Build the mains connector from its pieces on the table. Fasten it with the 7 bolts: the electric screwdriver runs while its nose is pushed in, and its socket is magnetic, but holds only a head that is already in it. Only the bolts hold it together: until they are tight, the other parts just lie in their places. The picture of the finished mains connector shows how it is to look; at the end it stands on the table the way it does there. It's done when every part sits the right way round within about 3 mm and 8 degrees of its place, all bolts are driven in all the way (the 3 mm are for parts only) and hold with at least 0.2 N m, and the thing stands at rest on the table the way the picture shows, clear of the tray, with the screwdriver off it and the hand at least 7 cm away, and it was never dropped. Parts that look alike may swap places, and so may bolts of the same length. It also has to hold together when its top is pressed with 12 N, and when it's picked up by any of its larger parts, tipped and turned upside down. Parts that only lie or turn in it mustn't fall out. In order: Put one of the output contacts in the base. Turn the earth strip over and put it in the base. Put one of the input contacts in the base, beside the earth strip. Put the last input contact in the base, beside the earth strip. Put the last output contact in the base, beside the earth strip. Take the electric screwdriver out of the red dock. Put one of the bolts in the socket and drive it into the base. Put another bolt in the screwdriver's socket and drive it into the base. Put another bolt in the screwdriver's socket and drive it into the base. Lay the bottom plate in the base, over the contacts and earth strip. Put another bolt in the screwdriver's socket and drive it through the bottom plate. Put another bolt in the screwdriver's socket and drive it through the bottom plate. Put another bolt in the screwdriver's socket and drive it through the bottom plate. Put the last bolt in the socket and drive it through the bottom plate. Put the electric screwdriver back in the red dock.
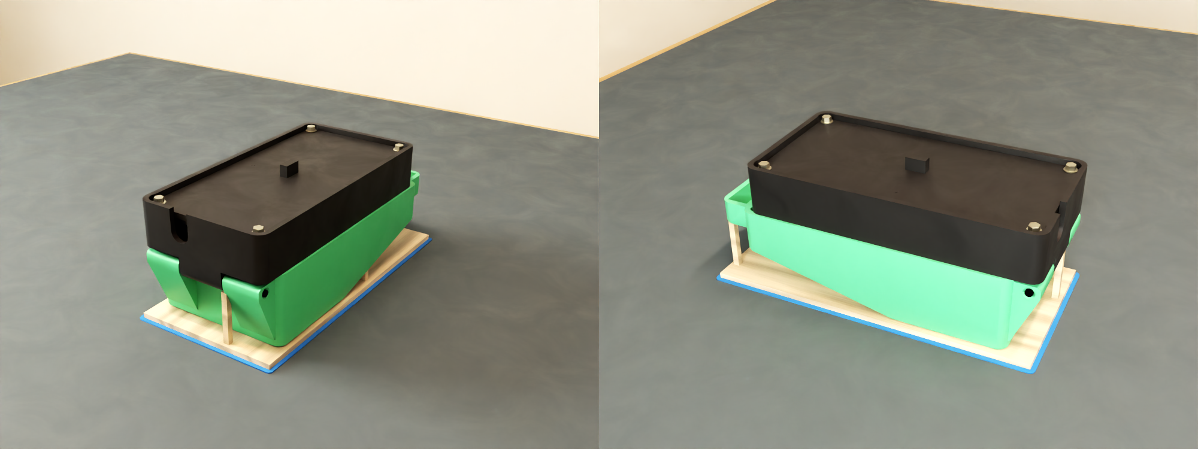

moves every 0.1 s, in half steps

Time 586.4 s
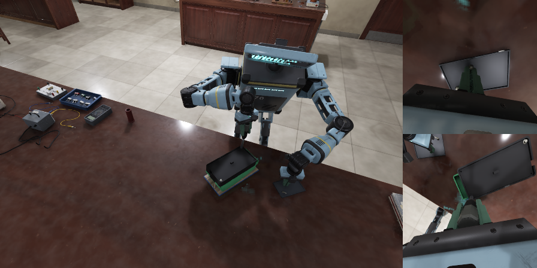C545 R556692438508598481409499459029e483661476 L614749397500600500599500485004e676681440

hold
hold
hold
hold
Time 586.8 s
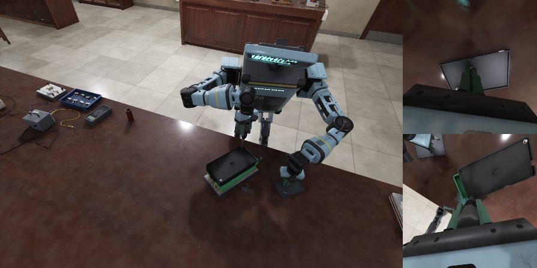C545 R556692438508598481409499459029e483661476 L614749397500600500599500485003e676681440

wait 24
L499500498
R500510500 L499496498
R500506500 L499488498
R500502500 L500470500
R500494500 L500452500500496504500
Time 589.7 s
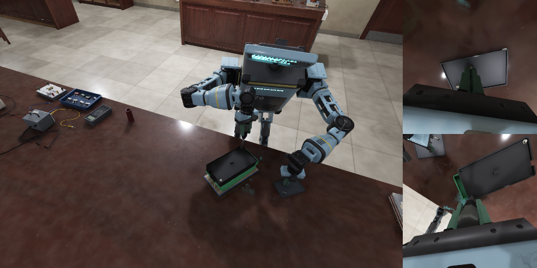C545 R556692438508598481409500459029e483661476 L614746397500600500599500485003e676680440

R501488497 L501446502503486512500
R503480497 L502452504507476521500
R515468489500504500500 L499464507509466533500
R530468483497506499500 L495476509514458540500
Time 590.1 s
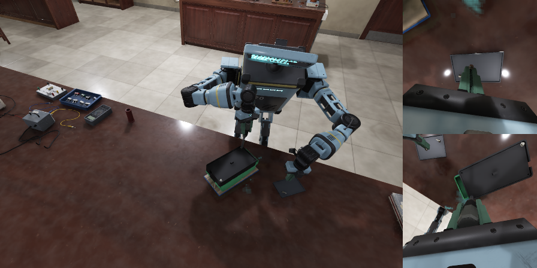C545 R557688437508598481408500460029e485659475 L614736398485599502599515502003e685678441

R543474473500510500500 L495480509517454541500e554516521
R553476465500512500500 L495480509521456541500
R561478459500514500500e563470465 L497478508523458540500
R567478457500514500500e566454470 L499478507528458540500
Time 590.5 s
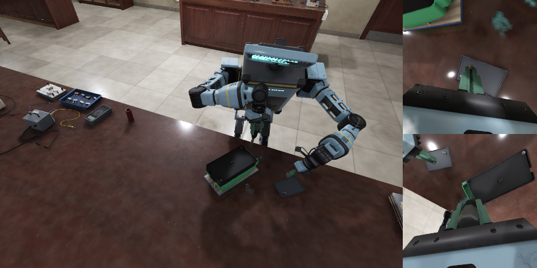C545 R568682430506598481405500468029e496654467 L613731400455589507584540538003e696682447

R565480458500514500500 L498478505529462538500
R561484459500514500500 L499482507533466536500
R563480458497514499500 L499476507535468537500
R565476458497514499500 L499474507538468538500
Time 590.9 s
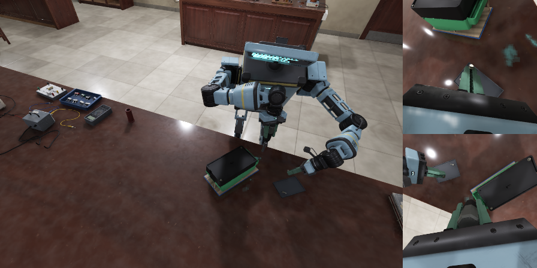C545 R582678420504598481402500478029e512647461 L612726401430570511556546569003e703687452

R564478460499514498500 L501474508540472538500
R562480461499514498500 L501472508544474538500
R561482459498514501500 L501472508546476537500
R565482458498514501500 L499472509546480537500
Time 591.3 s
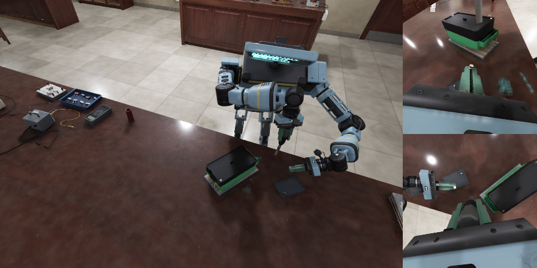C545 R595674411502598480401500489029e529643458 L613720403411544513529531591003e707694458

R563486463499512498500 L501472508548484536500
R551490468499510498500 L499474507547488535500
R536498476498508501500 L487480505535494527500e496532506
R524504484498506501500e537498506 L474490506523496519500
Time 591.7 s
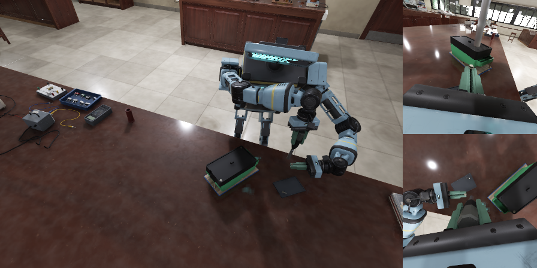C545 R607672404501598480400500497029e546641459 L612715404402517514515505599003e707701461

R511508491 L472496505513498510500
R505502496 L477496503
R500508500 L486508504
hold
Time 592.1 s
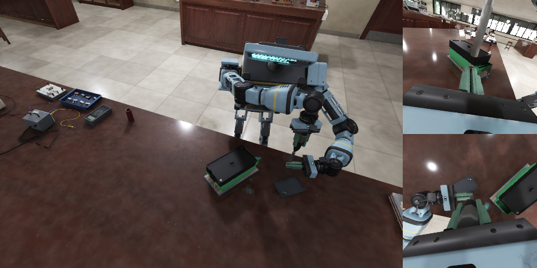C545 R608674403501598479400500498029e549641459 L607714405402511514514500599003e705703461

hold
hold
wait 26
R500502500
R500510500
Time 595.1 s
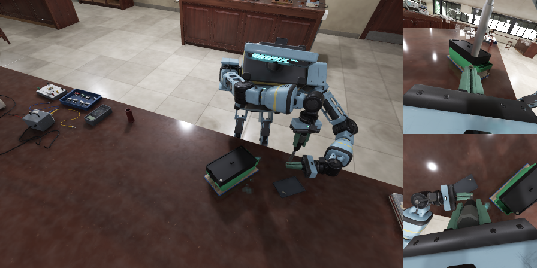C545 R608674403501598479400500498029e548641459 L607715405402512514514500599003e705703461

R498518501
R498520501
R498518501
R500512500 L500498500
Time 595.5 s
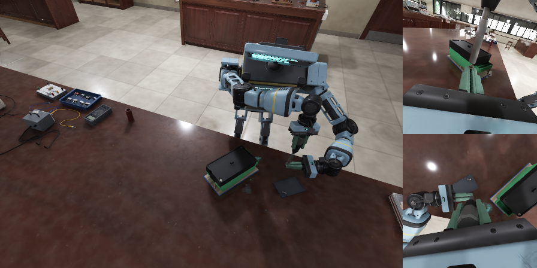C545 R608678403501598479400500498029e547643458 L607715405402512514514500599003e705703461

R500508500
R501506502
R501506502
R501508502
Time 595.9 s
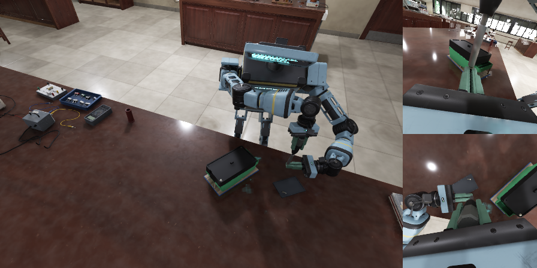C545 R608680403501598479400500498029e546644458 L607715405402512514514500599003e705702461

R500508500
R498510501
R498510501
R498510501
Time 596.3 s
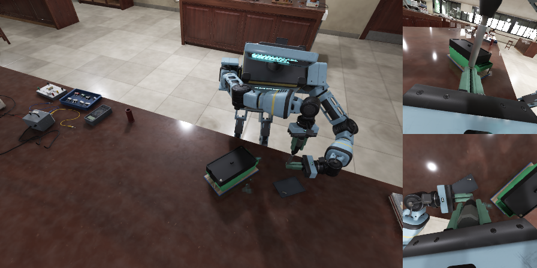C545 R608681403501598479400500498029e546645458 L607715405402513514514500599003e705702460

hold
R503508501
hold
hold
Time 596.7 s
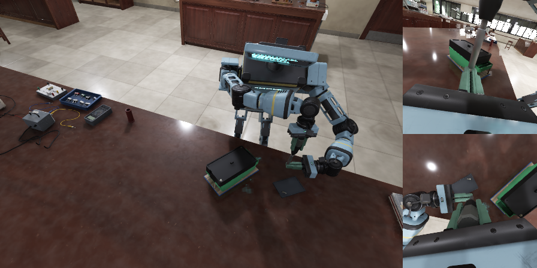C545 R608681403501598479400500498029e546645458 L607715405402512514514500599003e704702460

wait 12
R500502500
R500500500 L500498500501500502514
R500498500 L500498500501500502512
R500498500
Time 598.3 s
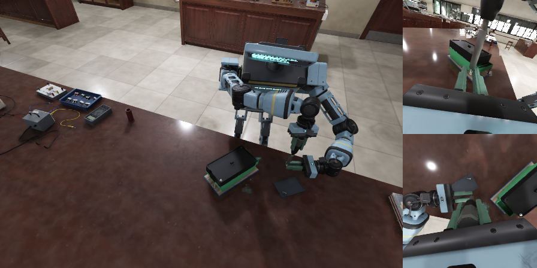C545 R608681403501598480400500498029e546645458 L607714405402512514514500599015e704702460

R499498498
hold
hold
hold
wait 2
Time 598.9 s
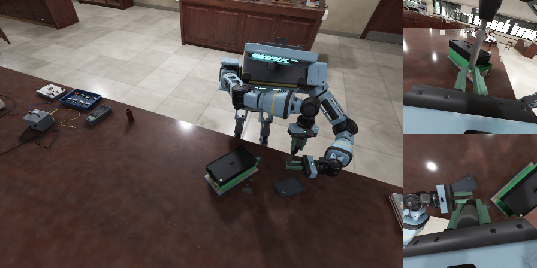C545 R608681403501598479400500498029e546645458 L607714405402511514514500599015e704703461

hold
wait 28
R500494500 L504500500
R498488501 L515498500500500500493
R498478501 L531496496499500498500
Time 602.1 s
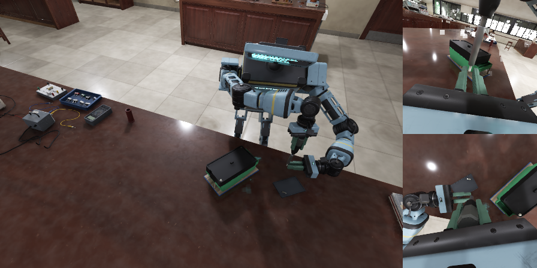C545 R608679403501598479400500498029e546644458 L609714405402512514514500599007e705702461

R494472500 L544498490498500494500
R478472500500502500500 L540506486495500483500
R455476501500504500500 L526514485492502471500
R430486503500506500500 L507522480489502459500
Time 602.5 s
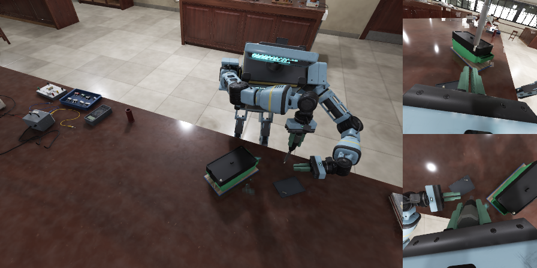C545 R601674403500598479400500500029e542641458 L616716401405528514515502599007e708697460

R411496505500506500500 L492528475487502449500
R399502503502506499500 L485530474488502444500
R397504502502508499500 L487530473487502443500
R397506502500508500500 L487532473486504441500
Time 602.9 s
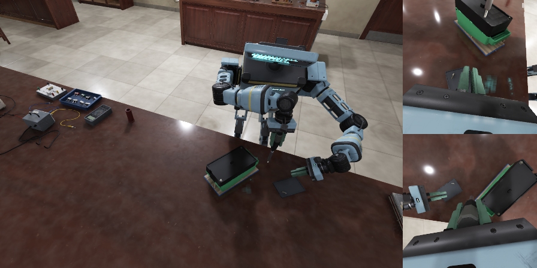C545 R579675404500598479400501506029e523643459 L614723396425565511519505598007e703687452

R399506501500506500500 L488532470488506440500
R397506502500506500500 L490530472488506440500
R397508502500508500500 L493526473489506442500e427446461
R397506502501508502500 L494524474489506444500
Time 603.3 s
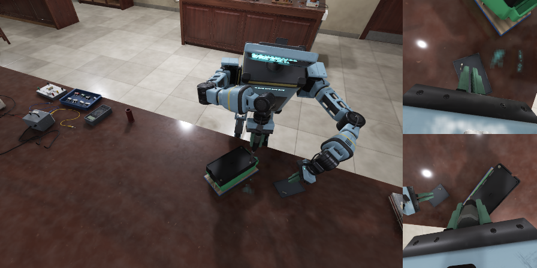C545 R557677405499598479401501511029e504646464 L612729389460591506525504597007e689676443

R399504501503508501500 L495522474489506444500
R397502502500508500500 L494524476491506447500
R396504505500508500500 L494526481492506456500
R400504505500508500500 L495534489494504470500
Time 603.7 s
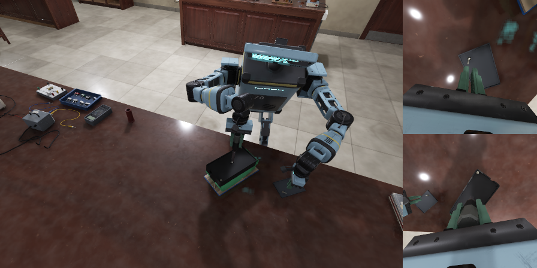C545 R534678406497598480401501517029e490648472 L610735385495600501531501595007e669670438

R404504503500506500500 L500540494497502482500
R405504501501506502500 L501534497
R404506499501508502500 L499520498
R419512499500506500500 L498510501
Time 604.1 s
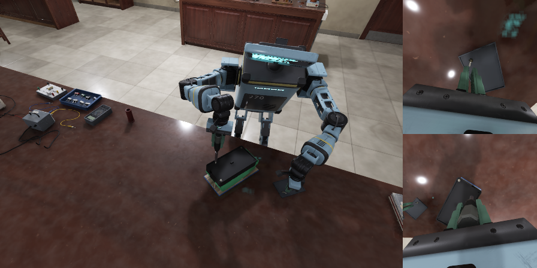C545 R513680406496598480402500522029e481651479 L610741384500600500531500595007e663672438

R440518501500504500500
R468520502 L500500500
R489516500
R500508500
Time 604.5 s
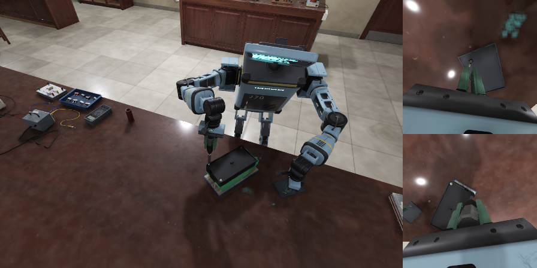C545 R507684406496598480403500523029e477653483 L610741384500600500531500595007e663672438

hold
hold
R500498500
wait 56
R500500500
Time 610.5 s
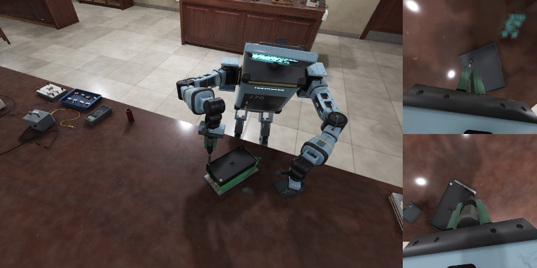C545 R507684406496598480403500523029e477654483 L610741384500600500531500595007e663672438

R501504502
R501510502
R501512502
R498510501
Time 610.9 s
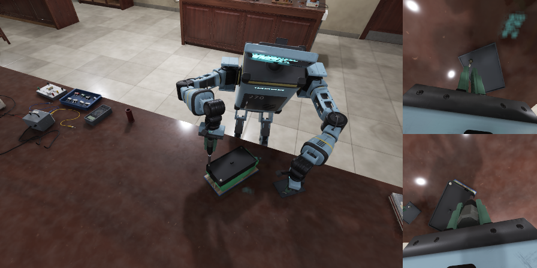C545 R507686406496598480403500523029e476655483 L610741384500600500531500595007e663672438

R498506501
R500504500
hold
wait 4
R499502498
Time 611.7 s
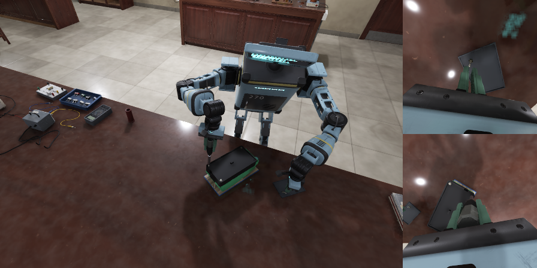C545 R507687406495598480403500523029e476655483 L610741384500600500531500595007e663672438

hold
R501502497
hold
R502502499
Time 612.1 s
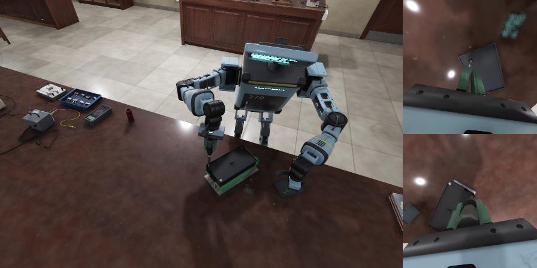C545 R507687406495598481403500523029e477655483 L610741384500600500531500595007e663672438

R501502502
hold
R498502501
R497502499
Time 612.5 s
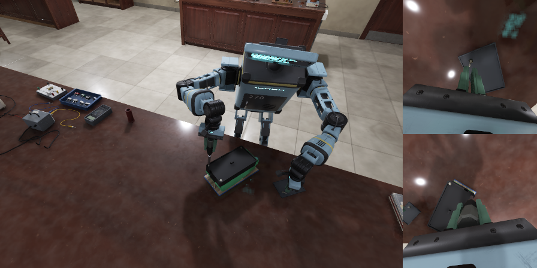C545 R507687406495598480403500523029e476655483 L610741384500600500531500595007e663672438

hold
R498502496
R501502497
R504502498
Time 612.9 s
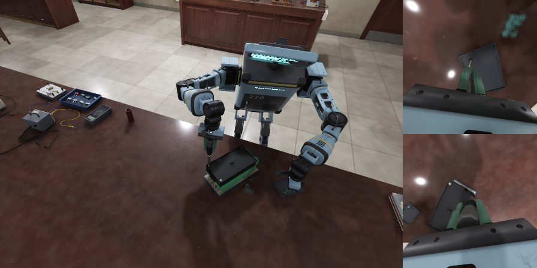C545 R507687406496598481403500523029e476655483 L610741384500600500531500595007e663672438

R504502500
R501498502
R500496504
R499498503
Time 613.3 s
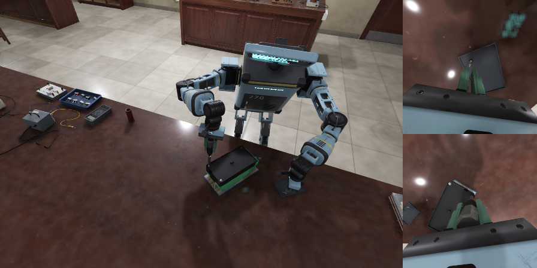C545 R507687406495598480403500523029e476655483 L610741384500600500531500595007e663672438

R499502498
hold
hold
hold
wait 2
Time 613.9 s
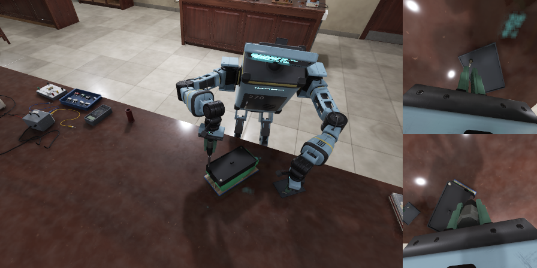C545 R507688406496598480403500523029e476655483 L610741384500600500531500595007e663672438

R500502500
R500508500
R500512500
R500512500
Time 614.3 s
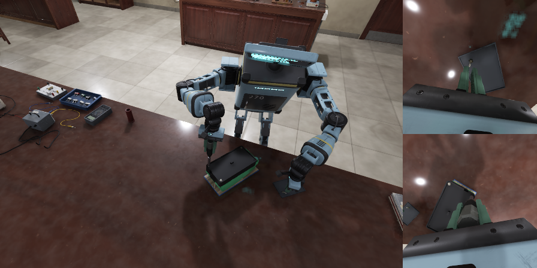C545 R507689406496598480403500523029e476656483 L610741384500600500531500595007e663672438

R500512500
R500516500
R500514500
hold
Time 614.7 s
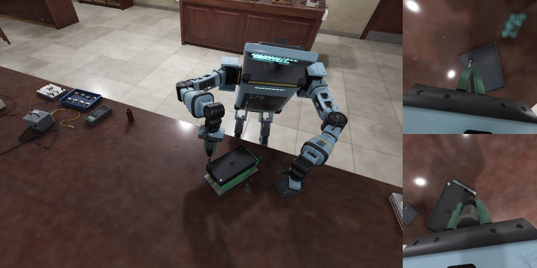C545 R507690406495598480403500523029e476657483 L610741384500600500531500595007e663672438

hold
hold
Re502540495
R497514499
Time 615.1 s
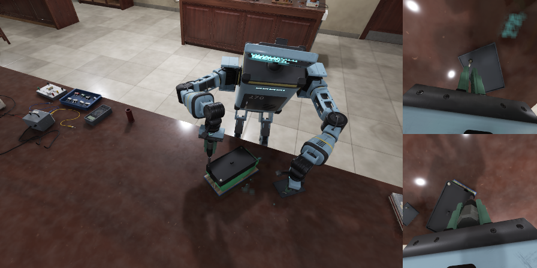C545 R507691406495598480403500523029e476659483 L610741384500600500531500595007e663673438

L499502498
R500510500 L499504498
R500510500 L500510500500498500500
R499512498 L500512500
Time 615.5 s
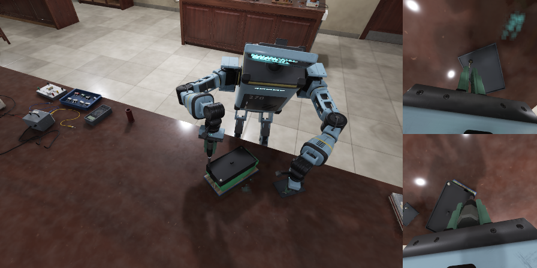C545 R507691406495598480403500523029e476661482 L610742384500600500530500595007e663673438

L500512500500498500500
R500512500 L500512500
R500512500 L500512500500498500500
L500512500
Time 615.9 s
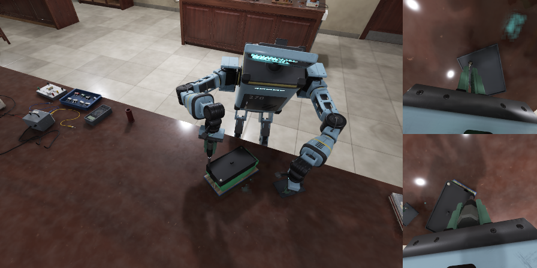C545 R507691406495598480403500523029e476661482 L610745384500600500529500596007e663675438

R497514499 L499512498500498500500
L499512498
L497512499
L497512499
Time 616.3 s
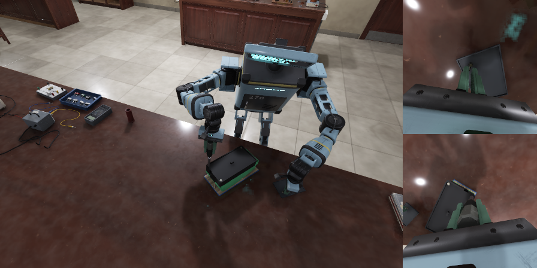C545 R507691406496598480403500523029e476661483 L610747384500600500528500596007e663676438

R500512500 L496508502
L495504504
R500514500 L494504502
L498506501
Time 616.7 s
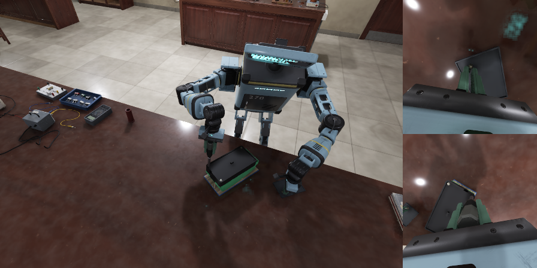C545 R507691406495598479403500523029e476662483 L609748385500600500528500596007e662677438

L498506501
L499506498
R499512498
R499514498
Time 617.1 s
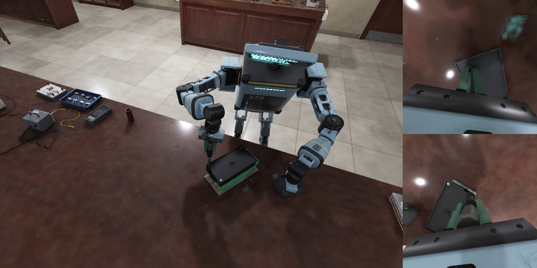C545 R507692406495598480403500523029e476662483 L609749385500600500528500596007e662677439

hold
hold
L500502500500500500493
R500514500
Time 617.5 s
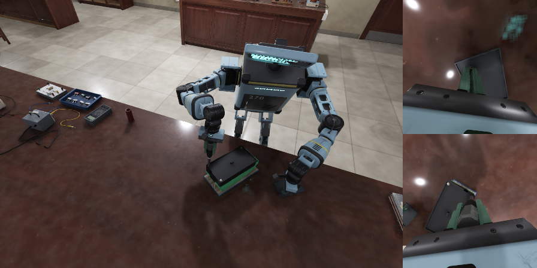C545 R507692406495598480403500523029e476662482 L609749385500600500528500596004e662677439

hold
hold
hold
hold
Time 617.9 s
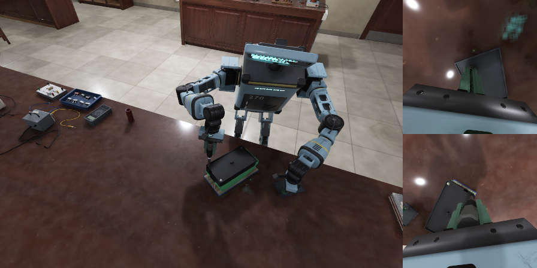C545 R507692406495598480403500522029e476662483 L609749385500600500528500596003e662677439

R499514498
hold
hold
hold
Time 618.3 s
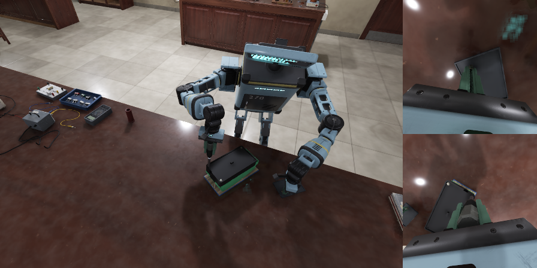C545 R507692406495598480403500523029e476662482 L609749385500600500528500596003e662677439

hold
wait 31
R500512500 L499500498
R500510500 L499496498
R499502498 L499486498
